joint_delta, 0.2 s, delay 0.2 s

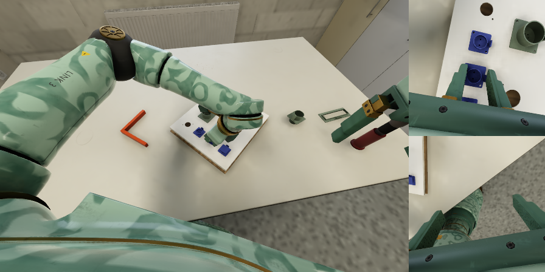R joints 122 61 -86 131 -111 124 -151, 370 -241 287, 0 0 -100, 0 -100 0, 110. L joints 99 8 -109 102 -145 117 122, 447 65 66, 19 38 -91, 90 -43 1, 31. Torso joints 253. Base. Head 15 58. Camera 169 18 512, 51 14 -85, 26 -97 0

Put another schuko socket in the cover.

R500501500500500499500500 L488498495493492492505497
